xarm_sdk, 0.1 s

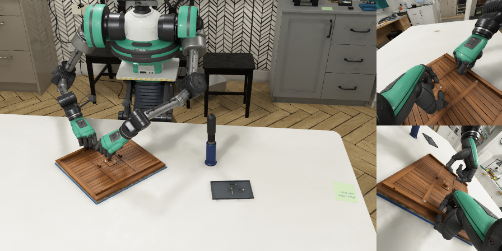R 465 -164 14, 3 6 -100, 70 71 6, 0, tips 17 35 106, 19 55 108, 6 45 63, -10 43 56, -22 42 51. L 546 -63 66, -39 -20 -90, -49 87 3, 12, tips 17 -28 107, 18 -66 108, 6 -44 74, -10 -40 66, -21 -39 60. Base. Camera 1858 356 1027, -84 -7 -53, -8 100 0
right.set_servo_cartesian([464.8, -164.5, 14.5, 176.3, -1.5, 135.2])
right.set_gripper_position(2)
right.move_thumb(16.7, 34.5, 106.1)
right.move_index(18.7, 54.7, 107.6)
right.move_middle(6.4, 44.7, 63.0)
right.move_ring(-10.5, 43.5, 55.6)
right.move_little(-21.7, 42.1, 50.8)
left.set_servo_cartesian([546.1, -62.6, 66.3, 178.3, -26.0, -149.7])
left.set_gripper_position(107)
left.move_thumb(17.1, -27.8, 106.7)
left.move_index(17.7, -66.0, 107.6)
left.move_middle(5.8, -43.8, 73.6)
left.move_ring(-9.8, -40.5, 66.1)
left.move_little(-21.5, -39.1, 59.6)
base.move(0.0, 0.0, 0.0)

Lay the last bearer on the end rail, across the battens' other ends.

right.set_servo_cartesian([464.2, -165.1, 16.7, 176.1, -1.5, 134.9])
right.set_gripper_position(0)
right.move_thumb(17.6, 39.5, 104.1)
right.move_index(19.7, 49.6, 104.7)
right.move_middle(6.4, 43.9, 63.6)
right.move_ring(-10.7, 43.0, 55.6)
right.move_little(-21.1, 41.7, 50.8)
left.set_servo_cartesian([546.1, -62.7, 66.3, 178.3, -26.0, -149.7])
left.move_thumb(17.0, -27.2, 106.7)
left.move_index(17.6, -65.8, 107.5)
left.move_middle(5.7, -43.9, 73.8)
left.move_ring(-9.8, -40.7, 65.5)
base.move(0.0, -0.3, 0.0)
